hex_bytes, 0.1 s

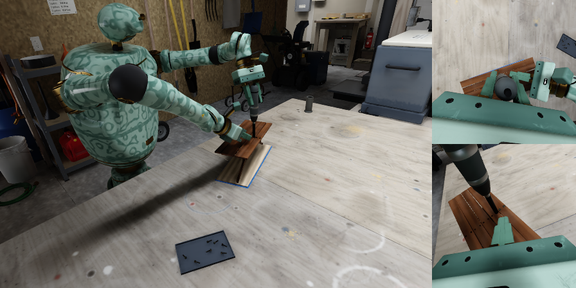R 92 452 861, 69 59 43, 53 -1 -85, 0. L 124 323 897, 22 91 -35, -85 0 -53, 31. Base. Camera 601, -3 48 87, 100 6 0

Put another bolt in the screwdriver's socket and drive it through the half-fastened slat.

7EB80080F800800800FF9800800800800800800FFF800800800
